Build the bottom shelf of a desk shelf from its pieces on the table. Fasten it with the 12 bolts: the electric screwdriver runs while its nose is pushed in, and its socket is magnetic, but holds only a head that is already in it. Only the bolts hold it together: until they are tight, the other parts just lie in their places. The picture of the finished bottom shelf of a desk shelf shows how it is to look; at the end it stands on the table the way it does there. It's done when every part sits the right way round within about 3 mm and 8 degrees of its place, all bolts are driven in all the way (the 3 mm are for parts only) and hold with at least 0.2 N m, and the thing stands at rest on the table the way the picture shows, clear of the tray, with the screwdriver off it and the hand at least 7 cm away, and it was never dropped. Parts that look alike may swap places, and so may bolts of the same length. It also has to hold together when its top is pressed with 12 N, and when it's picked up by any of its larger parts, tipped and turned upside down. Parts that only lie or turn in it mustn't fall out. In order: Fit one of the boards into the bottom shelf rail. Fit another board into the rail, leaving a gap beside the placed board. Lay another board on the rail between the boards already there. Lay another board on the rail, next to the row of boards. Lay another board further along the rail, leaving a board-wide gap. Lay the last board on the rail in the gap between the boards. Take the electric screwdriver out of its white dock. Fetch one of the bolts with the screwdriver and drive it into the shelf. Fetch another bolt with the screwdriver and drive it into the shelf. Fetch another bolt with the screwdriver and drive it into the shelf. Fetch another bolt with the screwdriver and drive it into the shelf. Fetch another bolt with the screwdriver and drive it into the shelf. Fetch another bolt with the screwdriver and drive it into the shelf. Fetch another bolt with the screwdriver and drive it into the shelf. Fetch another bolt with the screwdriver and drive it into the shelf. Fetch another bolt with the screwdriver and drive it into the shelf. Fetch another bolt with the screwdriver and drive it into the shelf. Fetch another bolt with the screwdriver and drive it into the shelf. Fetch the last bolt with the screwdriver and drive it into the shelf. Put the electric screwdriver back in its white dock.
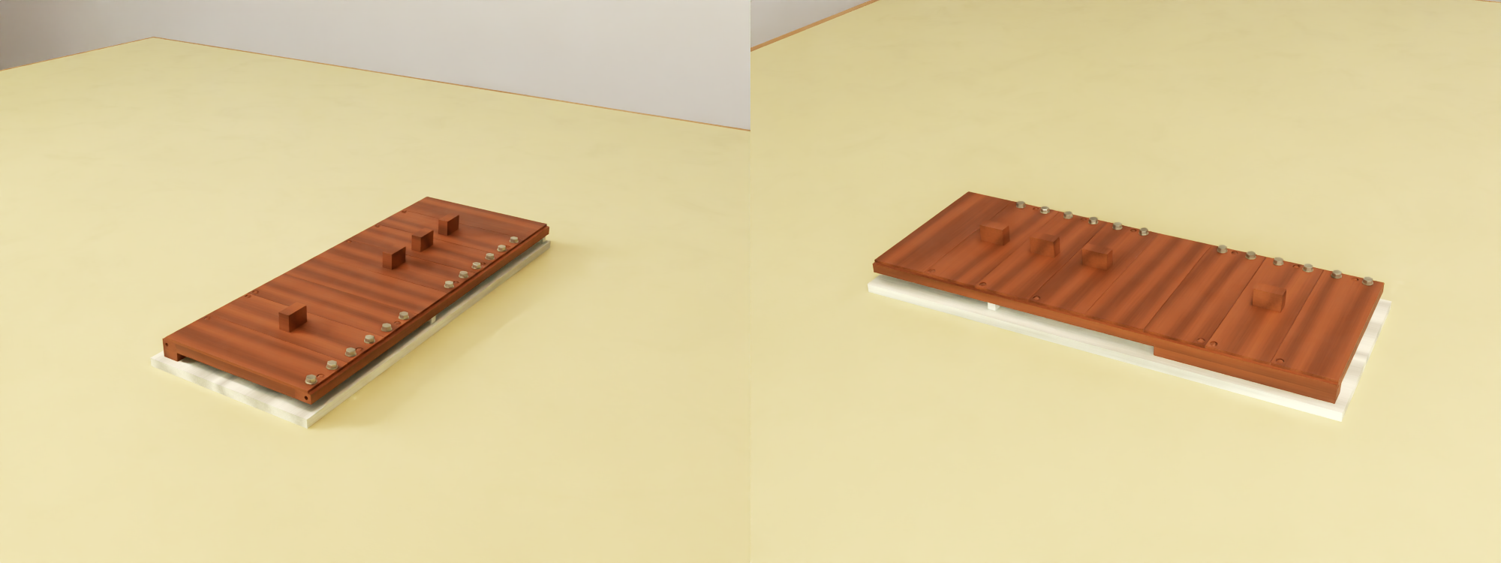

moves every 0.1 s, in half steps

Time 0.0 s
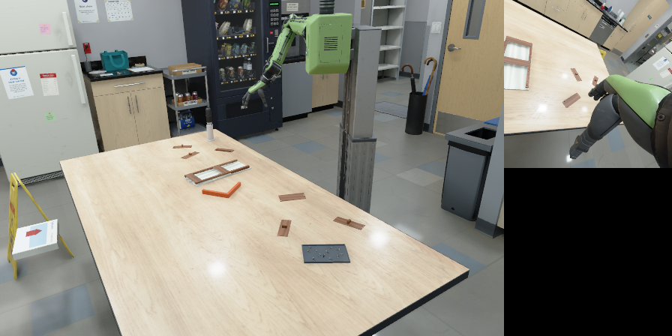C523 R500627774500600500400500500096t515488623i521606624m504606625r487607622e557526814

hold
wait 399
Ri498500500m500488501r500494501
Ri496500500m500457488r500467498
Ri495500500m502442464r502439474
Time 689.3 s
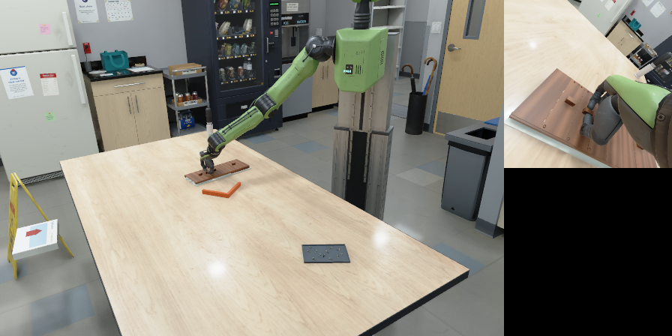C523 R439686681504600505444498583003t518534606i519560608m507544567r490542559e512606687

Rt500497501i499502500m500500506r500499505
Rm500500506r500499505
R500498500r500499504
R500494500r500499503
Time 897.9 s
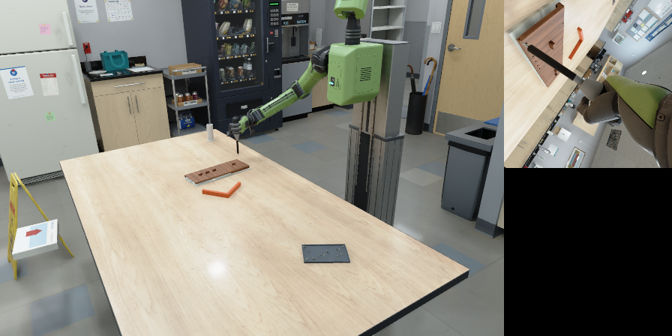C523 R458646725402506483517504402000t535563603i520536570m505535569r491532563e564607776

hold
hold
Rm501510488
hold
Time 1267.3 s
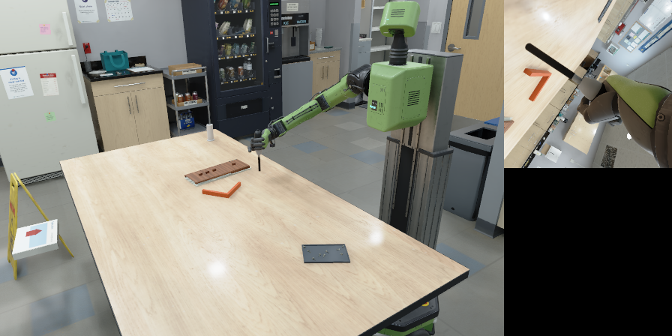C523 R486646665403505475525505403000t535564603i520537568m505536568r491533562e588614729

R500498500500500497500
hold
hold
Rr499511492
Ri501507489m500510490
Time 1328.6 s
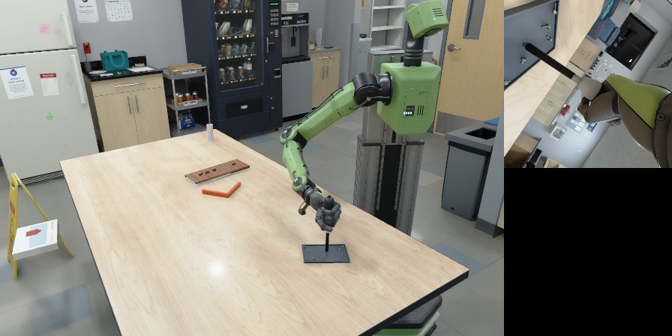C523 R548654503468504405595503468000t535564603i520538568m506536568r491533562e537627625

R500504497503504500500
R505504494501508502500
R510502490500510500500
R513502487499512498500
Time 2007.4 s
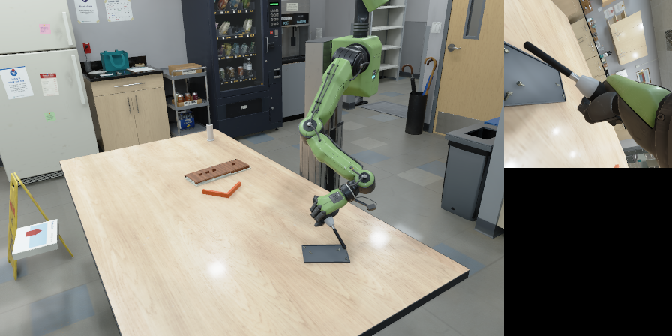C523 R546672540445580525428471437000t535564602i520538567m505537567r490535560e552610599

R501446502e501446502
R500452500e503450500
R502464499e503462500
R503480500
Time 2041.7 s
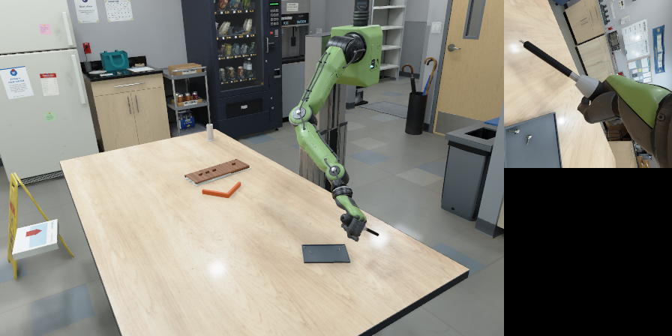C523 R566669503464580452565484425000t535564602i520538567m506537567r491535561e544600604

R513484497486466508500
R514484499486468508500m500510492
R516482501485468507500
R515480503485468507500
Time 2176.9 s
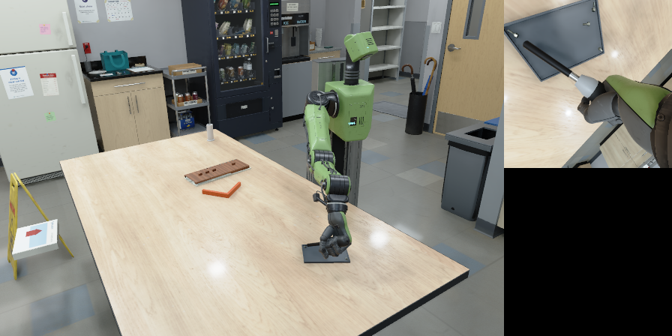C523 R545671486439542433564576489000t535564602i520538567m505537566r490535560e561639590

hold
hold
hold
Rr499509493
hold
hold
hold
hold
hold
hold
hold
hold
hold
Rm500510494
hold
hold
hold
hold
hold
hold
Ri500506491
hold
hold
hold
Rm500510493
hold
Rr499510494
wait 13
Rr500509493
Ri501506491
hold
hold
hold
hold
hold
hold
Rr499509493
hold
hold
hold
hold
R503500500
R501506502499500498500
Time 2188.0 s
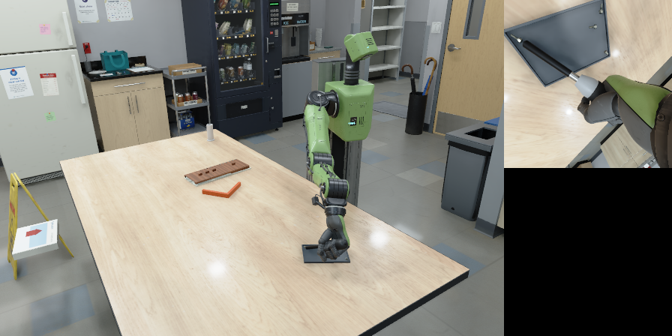C523 R544674488438541433564576488000t535564602i520538567m506537566r491535560e560642592

hold
Rr499509493
Rm500511494
hold
Ri501507491
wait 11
R496496498502506496500r499509494
R484494495504512492500
R484492495502512493500
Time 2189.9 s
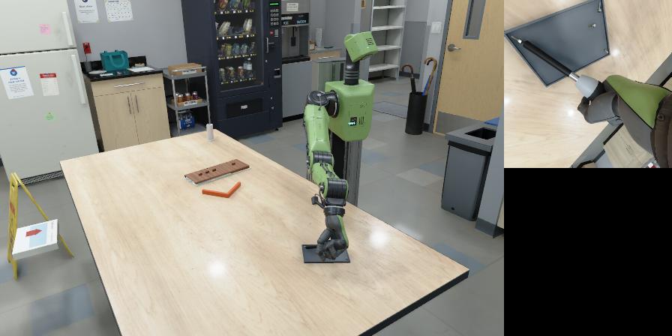C523 R543674488437543435565575487000t535564602i520538567m506537567r490535560e560639591

R493494501
R501496504
R501496504
R501498504m499510493
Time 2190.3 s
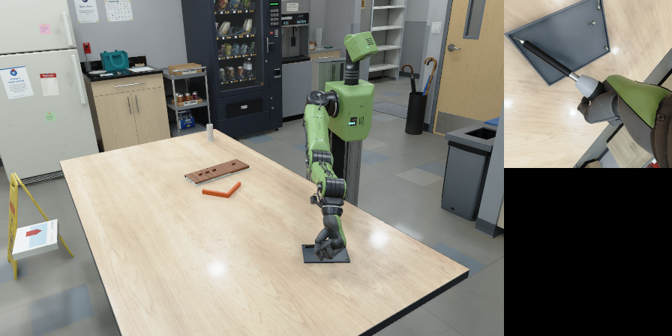C523 R541674488435544438566574484000t535564602i520538567m506537567r490535560e559639591

R501498504
R501498504500500500500
R500496503m500510493
R498498504
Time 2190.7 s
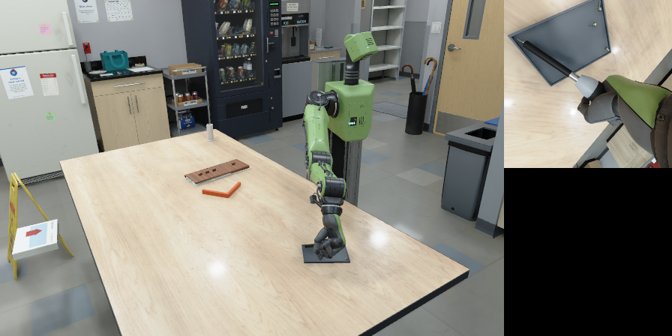C523 R541674489435544438565574484000t535564602i520538567m505537567r490535560e559641592

R498496504
R501498504
hold
R503502500
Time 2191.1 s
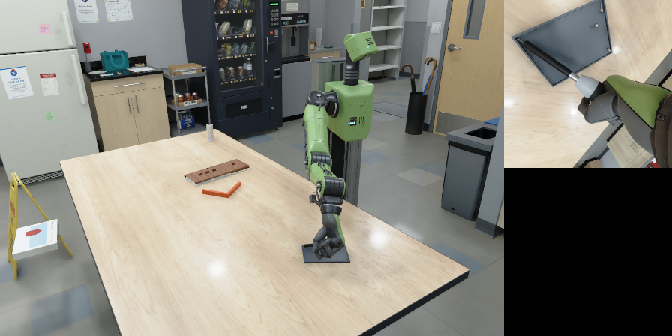C523 R540674490435543438565574484000t535564602i520538567m505537567r490535560e558642592

R502502499
R502502499i500507491
R502502499
hold
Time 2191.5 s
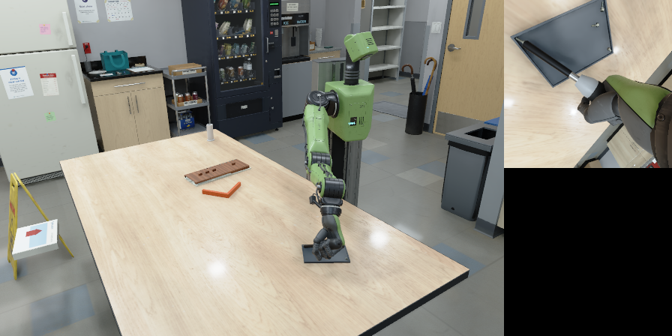C523 R540675489435543438565574484000t535564602i520538567m505537567r490535560e558641592

R503500500r500509493
R504498502
R502498503
hold
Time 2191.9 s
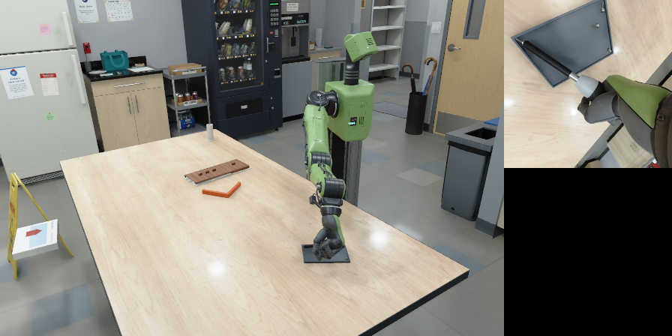C523 R540675490435544438565574484000t535564602i520538567m505537566r491535560e558642592

R501496502
Ri501507491
R501496502m501510493r499509493
R501494502
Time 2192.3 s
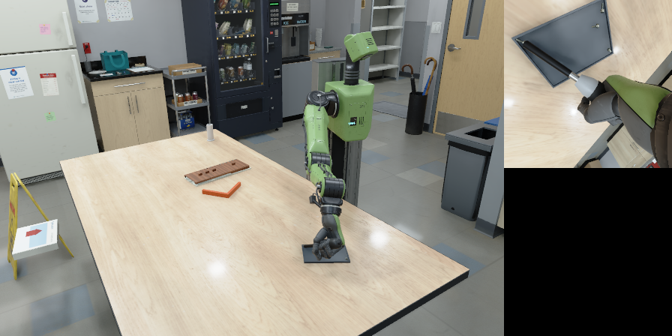C523 R540674490435543438565574484000t535564602i520538567m505537566r491535560e558642592

R501494502
R501494502500500500500m500510493
hold
R501496502
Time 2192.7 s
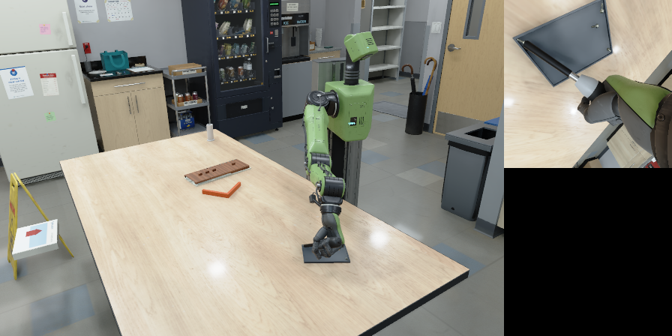C523 R540674490435543438565574483000t535564602i520538567m506537566r491535560e558642593

hold
R501496502m499510493
R501498502502500499500
hold
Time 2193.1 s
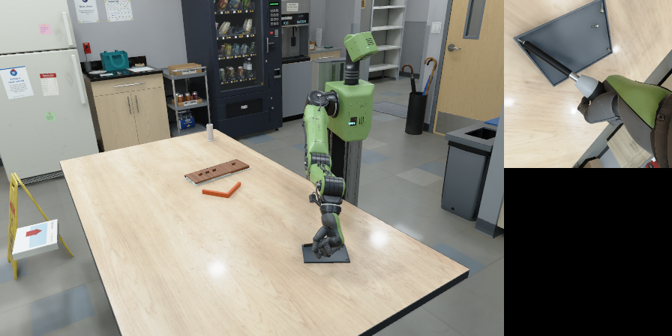C523 R540673490434543438565574483000t535564602i520538567m505537566r491535560e558642593

hold
R504498499
R505498496
R506496495502498499500r499510494
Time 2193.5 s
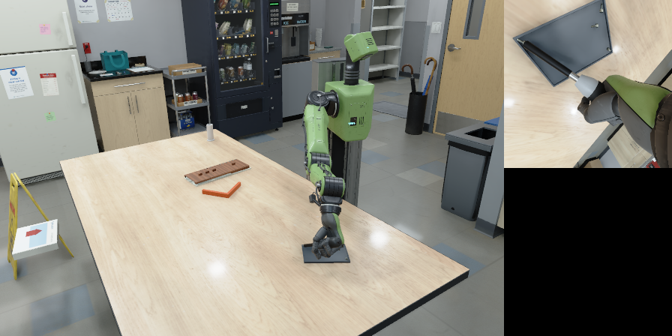C523 R540674490434543438565574483000t535564602i520538567m505537566r491535560e558642592

R508494494m500510494
R508492494
R508492494
R508492494502500499500
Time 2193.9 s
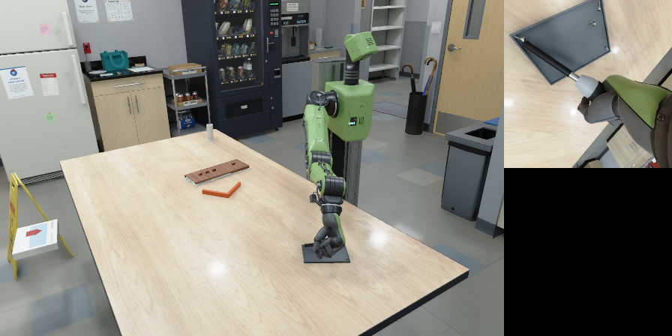C523 R541673489435544438565574484000t535564602i520538567m505537567r491535560e559640591

R506492495
R505492496502500499500m500510493
hold
hold
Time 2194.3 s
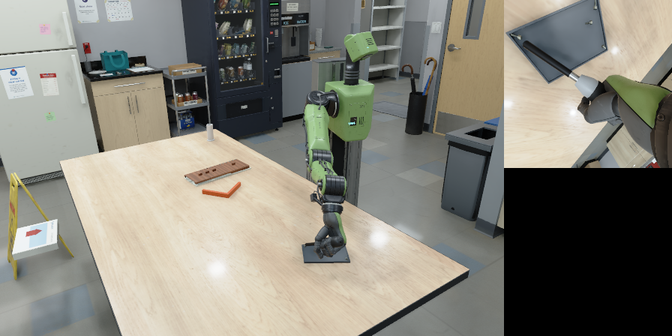C523 R541672488435544438566574484000t535564602i520538567m505537567r491535560e559638590

Rr499509493
Ri501506491
hold
hold
hold
hold
hold
hold
hold
hold
hold
R503498500
hold
hold
hold
hold
hold
hold
hold
hold
hold
hold
hold
hold
hold
hold
Ri500506490
hold
hold
hold
hold
hold
hold
hold
hold
hold
Ri501507491
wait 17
Rm499510493
hold
hold
hold
Rm500510493
hold
hold
hold
hold
Rm500510493
hold
hold
hold
hold
hold
hold
hold
hold
hold
hold
hold
hold
hold
hold
hold
Rm501510493
hold
hold
hold
R503494500
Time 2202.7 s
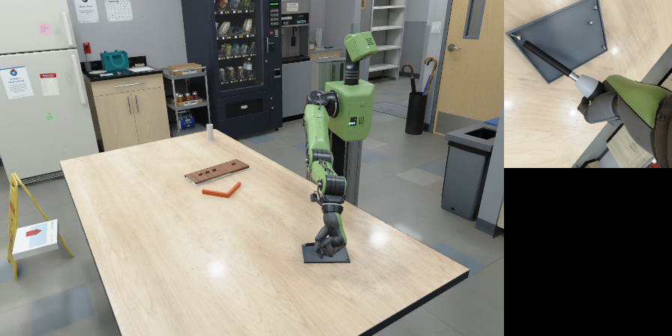C523 R541672488435544438566574484000t535564602i520538567m506537566r490535560e559638590

R503490500m499510494
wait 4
Rr500510494
hold
Rm500510493
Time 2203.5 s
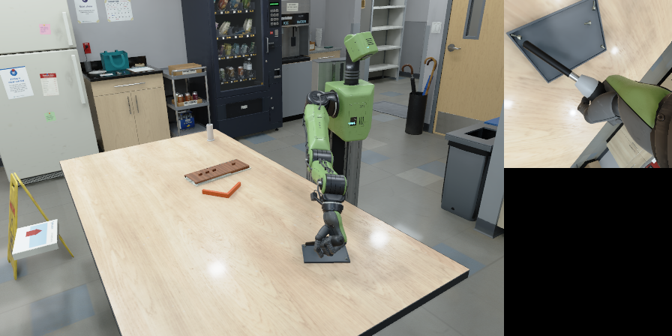C523 R541671488435544438566574484000t535564602i520538567m505537567r491535560e559638590

R502494499
R503484500r499509493e500486500
R503468500e500472500
R503456500e501456502
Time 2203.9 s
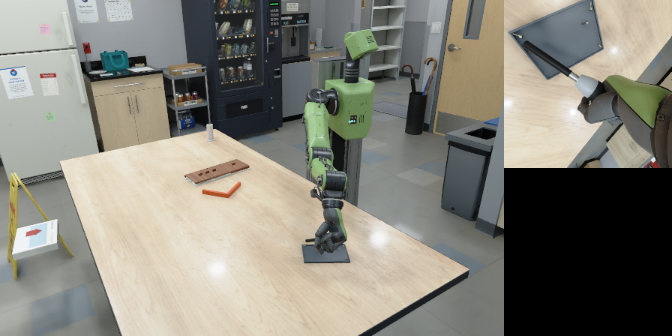C523 R541667488435544438566574484000t535564602i520538567m505537567r491535560e559636590

R503444500e500442500
R501436502e501432502
R503432500e501426502
R503432500e501422504
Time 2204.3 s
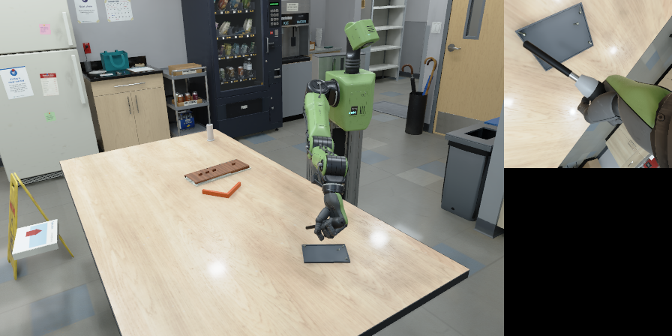C523 R541653488435545438566574485000t535564602i520538567m505537567r491535560e559624590

R503434500e501420504
R502442503e501424507
R502452503e500432510
R502466503e500444510
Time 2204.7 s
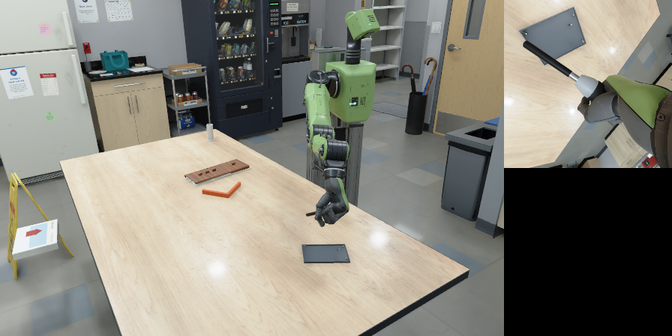C523 R541642488435545438566574485000t535564602i520538567m505537567r491535560e559613589

R501480502e500458510
Re501474507
hold
Rr499509493
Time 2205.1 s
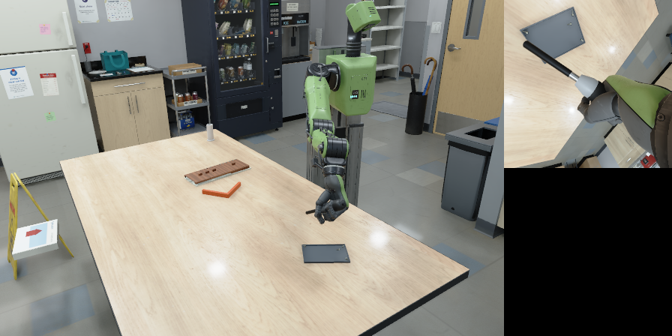C523 R541641488435544438566574484000t535564602i520538567m505537567r491535560e559608590

hold
hold
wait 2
R503496500
R503488500e501488502
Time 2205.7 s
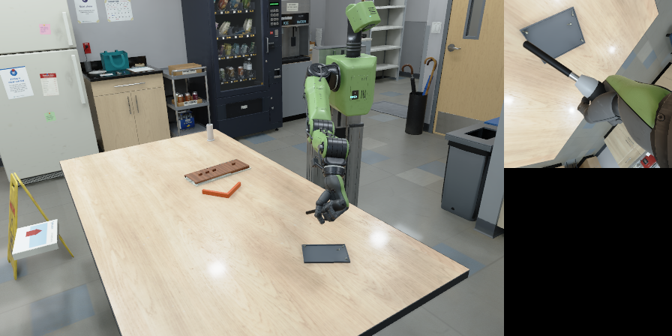C523 R541641488435544438566574484000t535564602i520538567m505537567r491535560e559608590

R503476500e501474502
R503460500i500506490e501460502
R504450502e501448502
R503440500e501438502
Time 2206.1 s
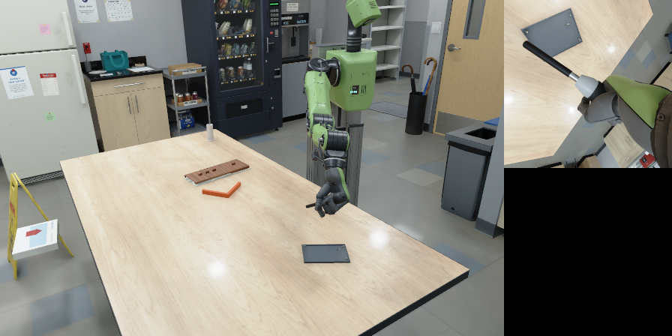C523 R541635488435544438566574484000t535564602i520538567m505537566r490535560e559602590

R503434500e501428502
R503430500e501424502
R501430502e501420504
R501436502e499422506
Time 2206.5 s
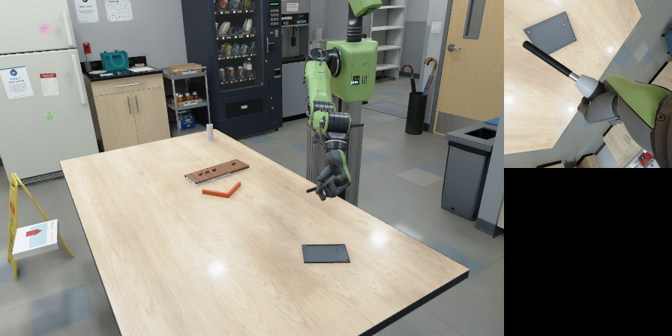C523 R541620488435545438566574485000t535564602i520538567m505537566r490535560e559589589

R502446503e501426507
R502458503i501506491e500436510
R502472503e500450510
R502488503e502466509
